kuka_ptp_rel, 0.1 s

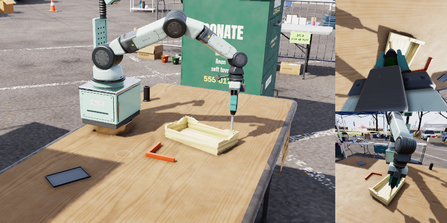R joints -5 58 21 71 -34 59 27, 589 102 169, 3 -17 -98, 15 -97 18, 33. Camera 987 -1631 770, -37 87 -34, 92 39 2

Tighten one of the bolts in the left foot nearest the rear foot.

PTP_REL {A1 -2.38, A2 0.61, A3 -1.57, A4 -0.83, A5 -1.37, A6 1.25, A7 1.90}
GRIP(0.1)
